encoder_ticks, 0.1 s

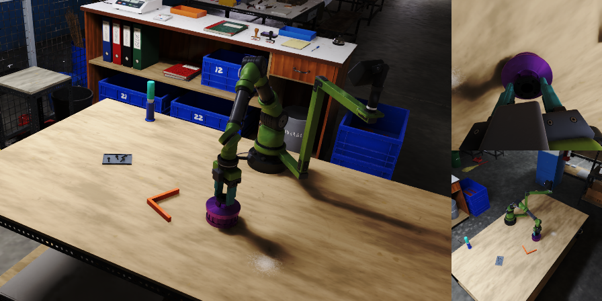R joints -26 33 24 95 -33 66 20, 324 313 91, -2 0 -100, 29 -96 -1, 52. Camera 853 1462 948, -36 -80 -47, -93 36 10
1755,2426,2325,3123,1673,2793,2279,52

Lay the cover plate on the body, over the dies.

1756,2428,2325,3125,1674,2789,2278,67
